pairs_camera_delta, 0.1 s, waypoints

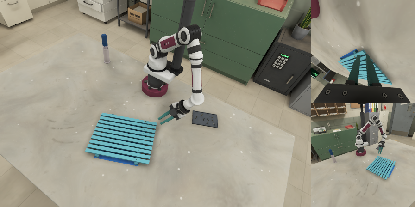R 31 90 1041, -65 46 60, 45 88 -18, 16. Camera 902, 9 -65 -75

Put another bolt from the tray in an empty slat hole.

position x=+22 y=+1 z=+2 rotation rx=+9.7 ry=-11.1 rz=-11.2 grip=-5
